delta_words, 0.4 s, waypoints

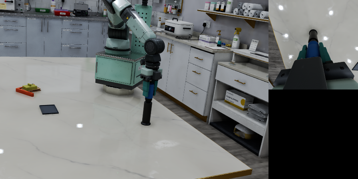R 115 441 1427, 0 100 0, -78 1 -63, 37. Camera 598, 3 29 96, 100 -10 0

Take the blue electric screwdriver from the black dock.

R up 35 close 10
